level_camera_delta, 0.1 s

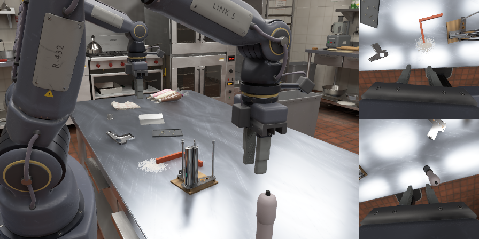R 140 253 543, 0 100 0, 28 0 -96, 34. L -151 252 1133, 0 100 0, 32 0 -95, 42. Base. Camera 529, 0 30 96, 100 0 0

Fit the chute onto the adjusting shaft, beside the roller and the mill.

R500500500500500500500 B502545500
